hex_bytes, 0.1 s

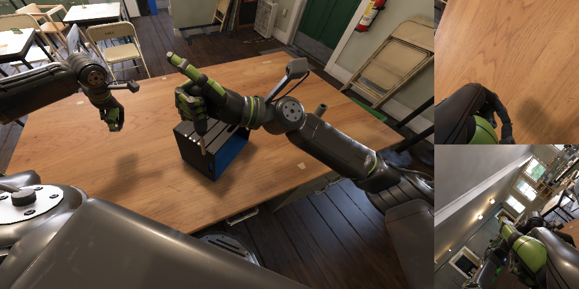R -83 178 202, -79 -9 -60, -58 -17 80, 0, tips 64 95 80, 22 34 63, 5 32 58, -12 29 54, -28 42 70. L -354 438 377, -13 84 -53, 18 -50 -84, 0, tips 17 -39 106, 20 -51 108, 7 -43 67, -10 -41 60, -21 -40 54. Base. Camera 608, 0 81 59, 100 0 0

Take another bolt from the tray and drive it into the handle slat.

800800800800800800FFF8008008008008008008008008008008008008008008008B77EA7817F37B591EFFF800800800800800800800800800800800800800800800800800800
